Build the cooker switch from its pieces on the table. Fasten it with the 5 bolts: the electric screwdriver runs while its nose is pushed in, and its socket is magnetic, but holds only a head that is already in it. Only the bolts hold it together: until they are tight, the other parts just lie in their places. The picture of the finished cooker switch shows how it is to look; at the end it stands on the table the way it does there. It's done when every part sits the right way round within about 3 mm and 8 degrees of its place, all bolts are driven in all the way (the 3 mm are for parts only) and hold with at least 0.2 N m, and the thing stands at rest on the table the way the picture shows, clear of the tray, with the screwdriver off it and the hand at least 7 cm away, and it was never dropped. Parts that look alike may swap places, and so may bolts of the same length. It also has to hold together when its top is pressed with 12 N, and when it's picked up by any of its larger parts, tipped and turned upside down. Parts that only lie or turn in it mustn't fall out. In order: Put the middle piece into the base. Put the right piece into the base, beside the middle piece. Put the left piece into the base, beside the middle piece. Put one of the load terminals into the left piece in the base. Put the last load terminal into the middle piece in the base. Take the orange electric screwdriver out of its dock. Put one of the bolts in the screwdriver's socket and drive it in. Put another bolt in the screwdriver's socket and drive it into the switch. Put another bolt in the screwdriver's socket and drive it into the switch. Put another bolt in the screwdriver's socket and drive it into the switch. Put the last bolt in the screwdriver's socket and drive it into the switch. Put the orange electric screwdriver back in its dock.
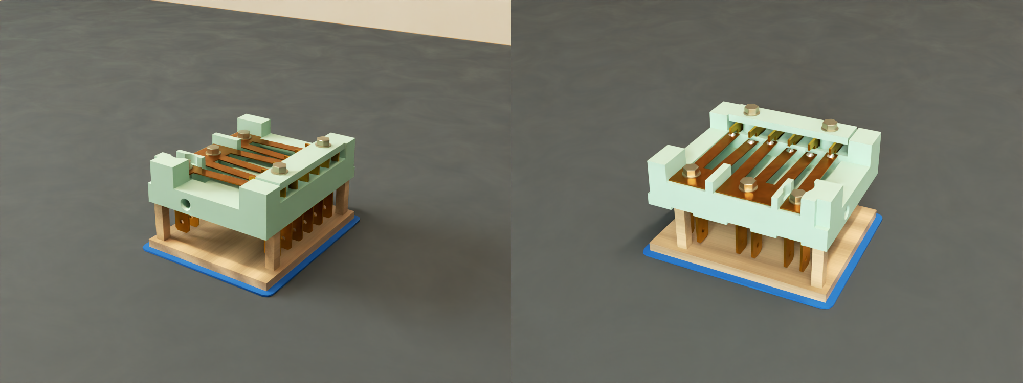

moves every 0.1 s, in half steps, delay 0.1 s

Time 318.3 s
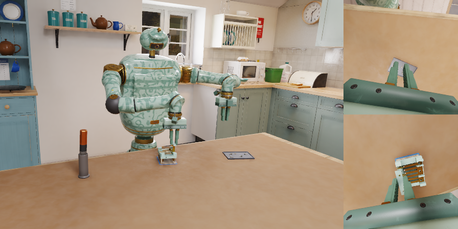C513 R508613576502600499402502479014e435565573 L579592625500600499594500535014e600543694

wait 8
R500504500
R500506500
hold
hold
R500506500
hold
hold
hold
hold
hold
hold
hold
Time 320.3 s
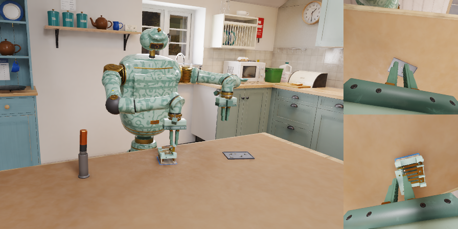C513 R508614576502600499402501479014e435565574 L579592625500600499594500535014e600543694

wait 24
R500500500
hold
R500502500
hold
hold
hold
hold
R499502502
hold
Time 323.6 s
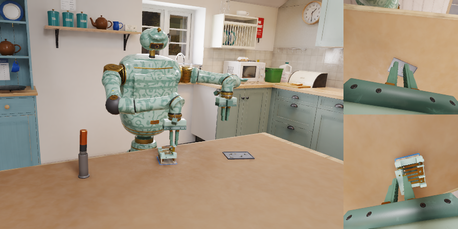C513 R508615576502600499402502479014e435566574 L579592625500600499594500535014e600543694

R500502500
hold
R501500498
hold
R501500498
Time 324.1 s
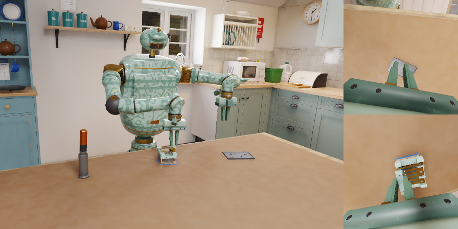C513 R508615576502600499402502479014e435566574 L579592625500600499594500535014e600543694

R502500496
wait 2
R501502498
R501500498
hold
R500498500499500497500
hold
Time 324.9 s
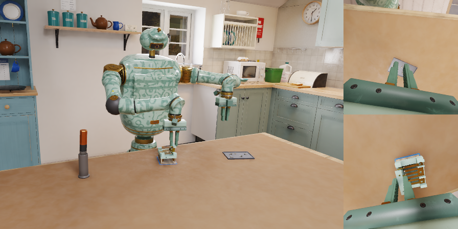C513 R508616576502600499402501479014e435566574 L579592625500600499594500535014e600543694

hold
hold
Re500424474
hold
hold
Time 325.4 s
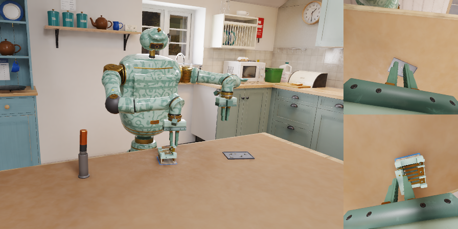C513 R508615576502600498402502478014e435557571 L579592625501600499594500535014e600543694

R500502500
R500506500
R500510500
R500516500498498499500
R497518501
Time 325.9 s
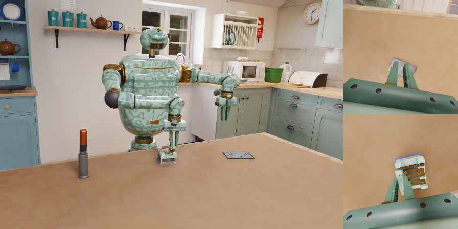C513 R508618576503600498402502478014e435558571 L579592625500600499594500535014e600543694

R497516501499500497500
R498512499
R500510500
R500508500
R500506500
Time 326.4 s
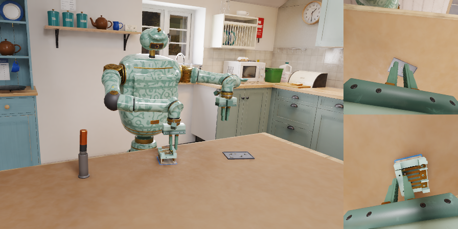C513 R508621576504600498403503478014e434561572 L579592625500600499594500535014e600543694

R498504499
R498504499
hold
R500502500
R500500500
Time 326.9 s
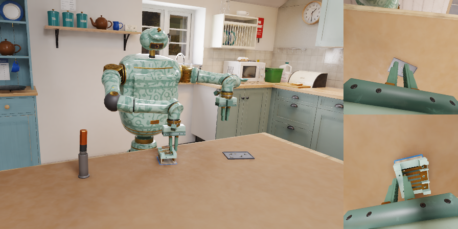C513 R508622576504600498403503478014e434561572 L579592625500600499594500535014e600543694

hold
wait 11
R500500500500500500514
R500500500500500500506
hold
R499500502
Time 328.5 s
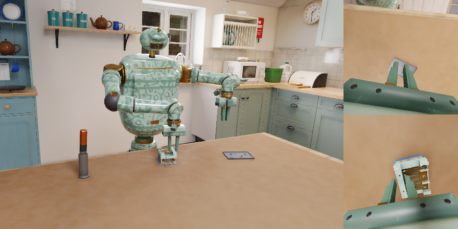C513 R508622576504600498403503478020e434561572 L579592625500600499594500535014e600543694

hold
R499496502
R500492500
R500478500
R500468500500500500509
R499466502
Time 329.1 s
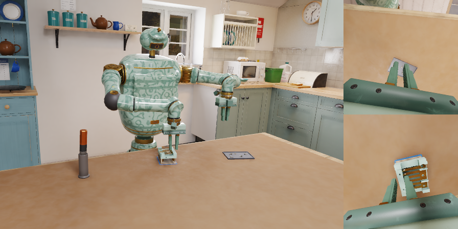C513 R508618576504600498403503478029e434559571 L579592625500600499594500535014e600543694

R497472501
R497486501
hold
hold
R499498502
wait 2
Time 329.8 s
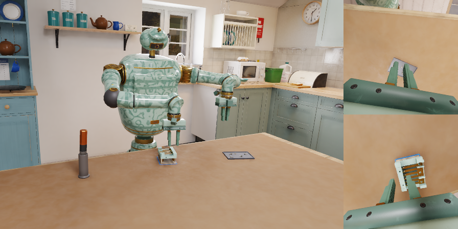C513 R508615576504600498403503478029e434556570 L579592625500600499594500535014e600543694

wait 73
R493494495500502500500
R480488487500508500500
R460478476500516500500
R437466464500524500500
R423458456502530501500
